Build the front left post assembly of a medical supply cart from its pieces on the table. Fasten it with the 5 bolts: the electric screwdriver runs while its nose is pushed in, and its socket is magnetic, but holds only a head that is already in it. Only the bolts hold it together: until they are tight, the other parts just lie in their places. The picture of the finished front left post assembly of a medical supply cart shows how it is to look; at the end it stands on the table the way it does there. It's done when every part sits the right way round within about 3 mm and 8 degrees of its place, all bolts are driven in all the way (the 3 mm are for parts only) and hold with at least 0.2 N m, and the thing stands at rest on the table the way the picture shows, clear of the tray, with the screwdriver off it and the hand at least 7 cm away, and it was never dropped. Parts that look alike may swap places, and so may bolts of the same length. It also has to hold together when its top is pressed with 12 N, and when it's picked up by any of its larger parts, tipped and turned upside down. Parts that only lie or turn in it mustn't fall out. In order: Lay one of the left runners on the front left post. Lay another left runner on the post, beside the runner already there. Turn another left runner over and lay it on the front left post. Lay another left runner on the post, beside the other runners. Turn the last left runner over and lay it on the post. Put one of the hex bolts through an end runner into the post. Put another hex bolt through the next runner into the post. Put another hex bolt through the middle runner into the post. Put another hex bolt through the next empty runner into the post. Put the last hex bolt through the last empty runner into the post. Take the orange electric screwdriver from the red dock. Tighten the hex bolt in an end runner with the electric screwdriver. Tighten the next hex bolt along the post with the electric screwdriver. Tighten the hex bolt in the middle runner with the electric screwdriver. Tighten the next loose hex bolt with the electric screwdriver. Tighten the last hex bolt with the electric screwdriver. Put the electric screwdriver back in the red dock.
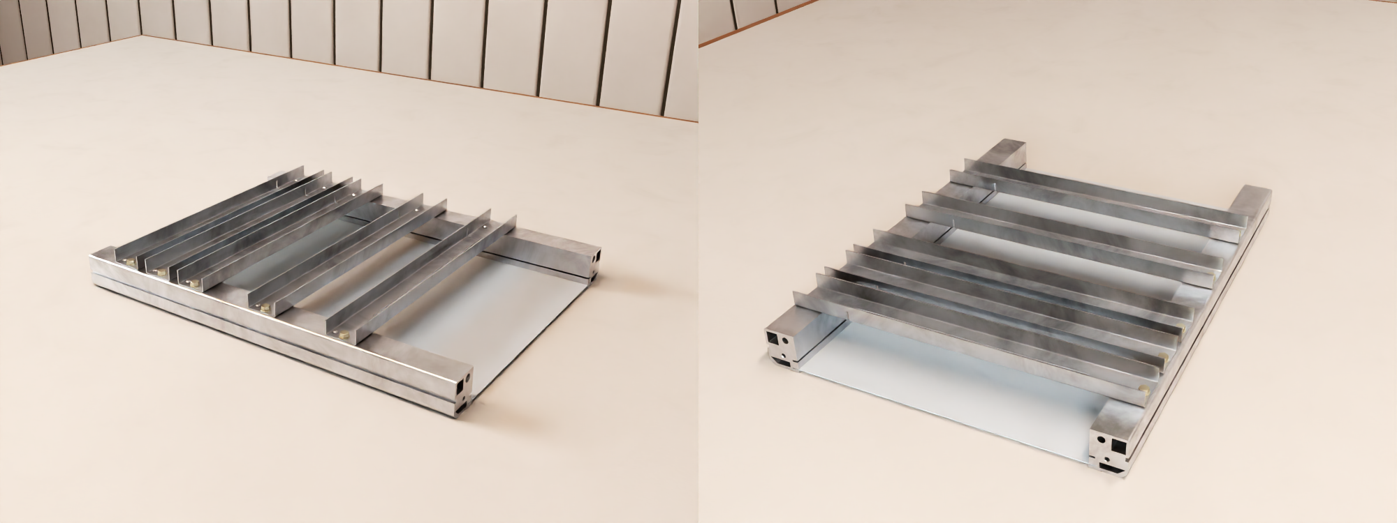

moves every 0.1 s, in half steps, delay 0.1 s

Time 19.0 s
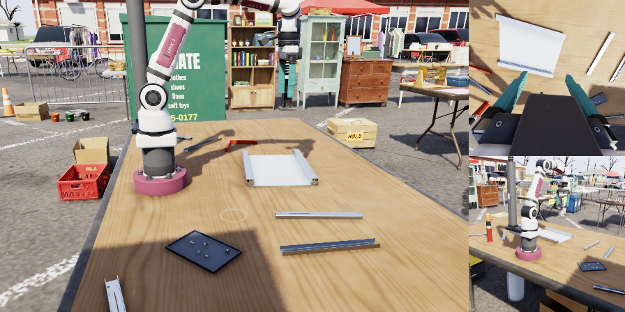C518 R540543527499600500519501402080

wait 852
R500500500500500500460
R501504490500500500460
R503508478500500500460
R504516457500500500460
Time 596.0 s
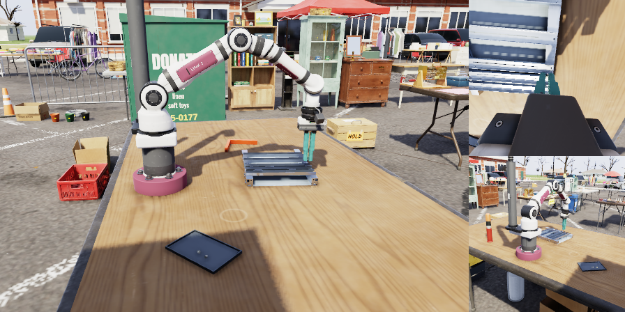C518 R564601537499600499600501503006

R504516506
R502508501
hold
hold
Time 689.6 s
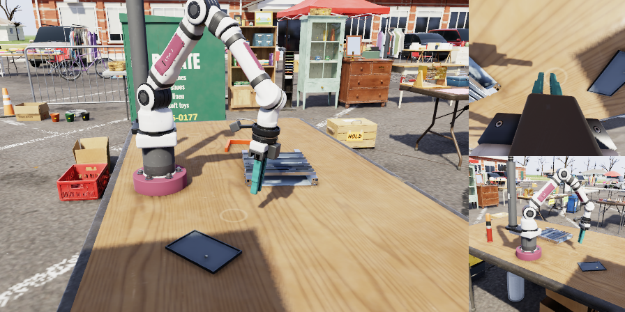C518 R510597456487599511438501422012

R444512405501564504500
R445514403501564504500
R447518403501564503500
R447518403501562503500
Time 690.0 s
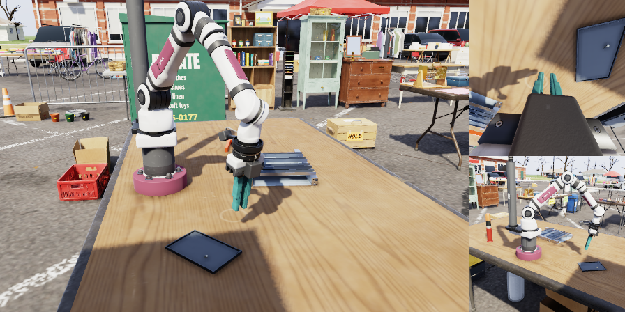C518 R500599438491598518412501453012

R445518403501562503500
R445520407501560503500
R451522415501554503500
R461526434502542501500
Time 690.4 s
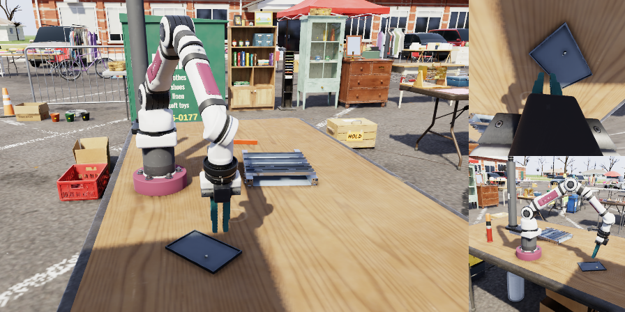C518 R490603419499597523400500495012

R471528456500530500500
R483524475498518499500
R494516492
R499508497
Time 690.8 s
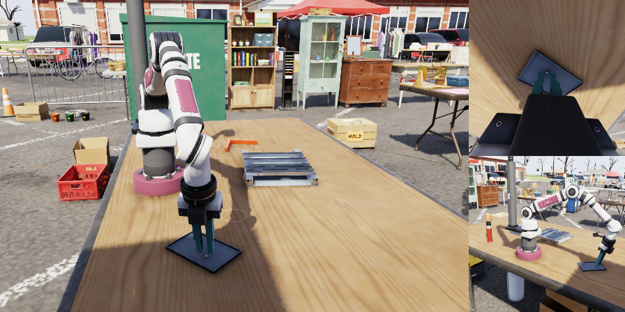C518 R485608411504597524401500514012

hold
R500500500499500502500
R500500500
hold
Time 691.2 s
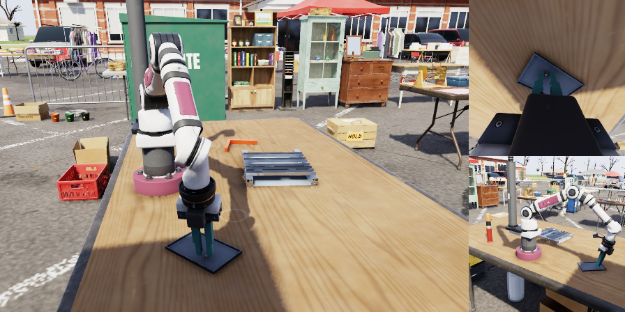C518 R485609411503597523401500514012

hold
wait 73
R501504503
R501506504
R501510504
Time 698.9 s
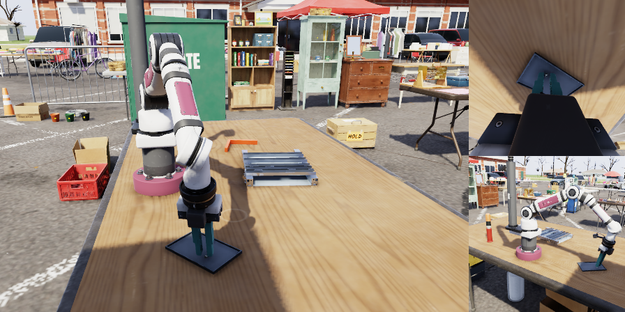C518 R485609412503597523401500514012

R501512503
R501512503
R502510501
hold
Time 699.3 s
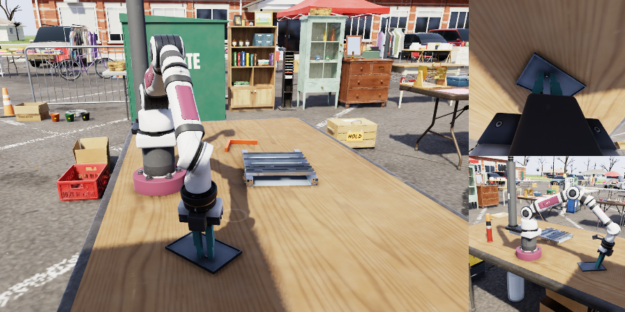C518 R485612412503597523401500514012

R500502500
R500500500500500500488
hold
hold
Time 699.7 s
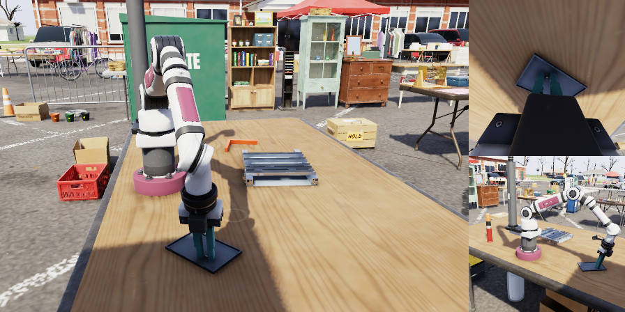C518 R485612412503597523401500514010

hold
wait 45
R500496500
R500492500500504500500
R500488500500518500500
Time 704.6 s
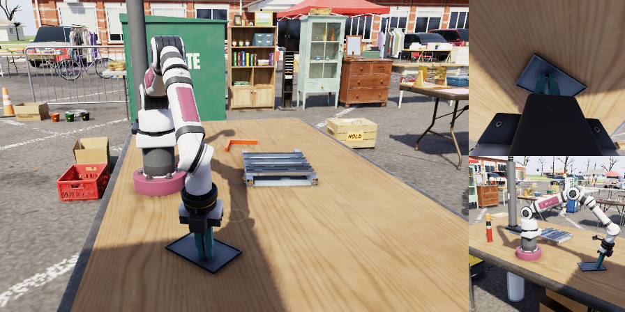C518 R485612412503597523401500514006

R497488501500532500500
R497492501501546498500
R500498500501556498500
R500502500500556500500
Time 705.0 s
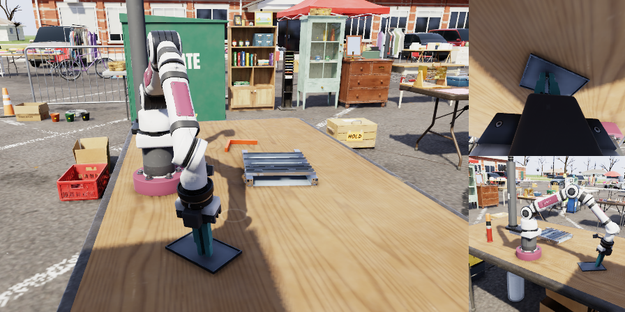C518 R485610412509597521408500540006

R499504502500550500500
R499506502500536500500
R500510500500520500500
R500510500500508500500
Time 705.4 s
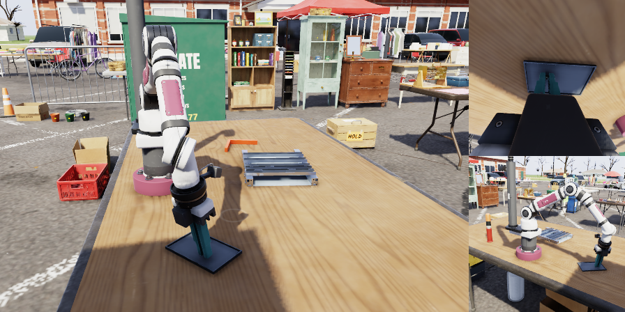C518 R485611413515597517426500567006

R500506500500502500515
R500502500500500500506
hold
hold
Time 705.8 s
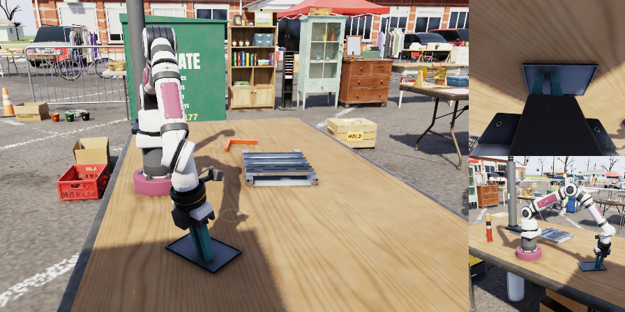C518 R485612413516597517427500568021

hold
hold
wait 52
R500496500500498500500
R500492500500494500500
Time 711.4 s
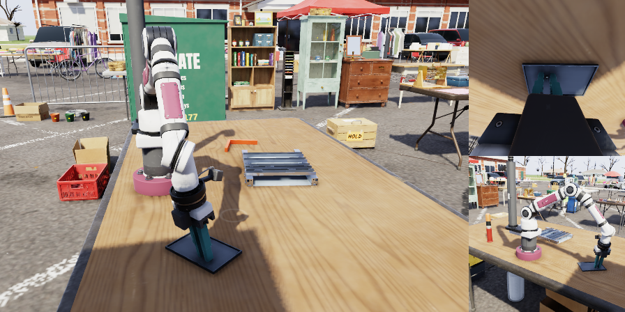C518 R485612413516597517427500568012

R500488500497484501500
R500486500497474503500
R502490501494460504500
R500494500494446504500
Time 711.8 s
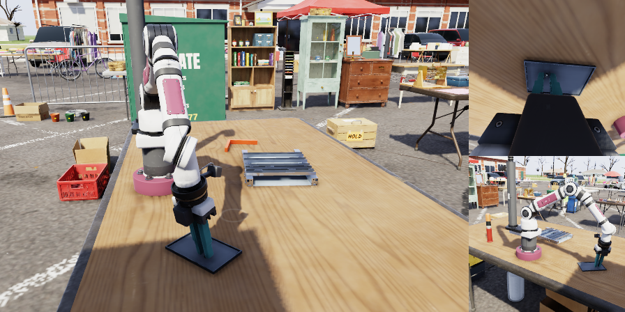C518 R485609413512598517418500557012

R500498500492440504500
R500500500492438504500
R500500500490438503500
R500500500491438501500
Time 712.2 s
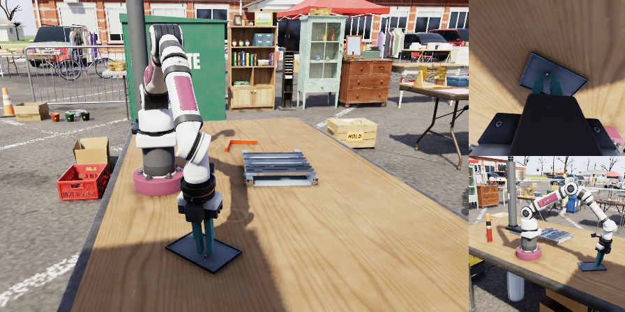C518 R485609412502599515401500516012

R500500500492438499500
R498500499492438499500
R497500501492438499500
R498500499491438497500
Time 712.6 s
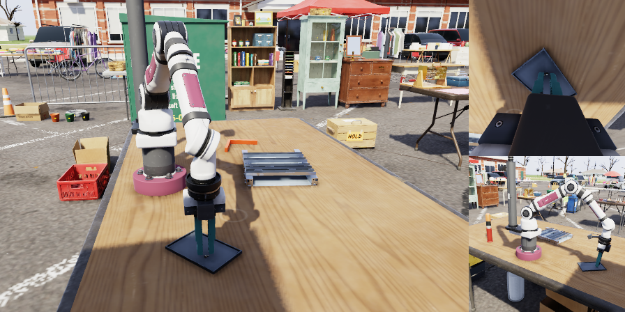C518 R485609412498600508404500471012

R500498500491438495500
R500500500493438495500
R500500500493438495500
R500498500494438494500
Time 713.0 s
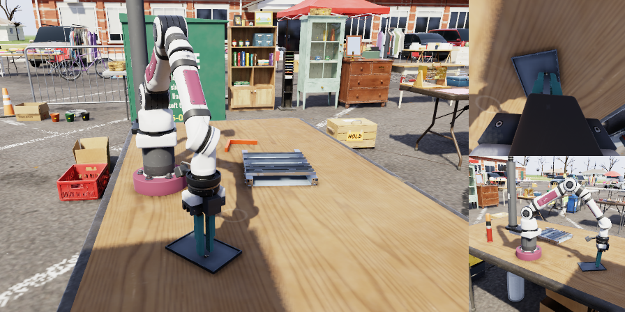C518 R485609412499600502427500431012

R499498502494438492500
R499500502496438492500
R500500500496438492500
R500502500498436493500
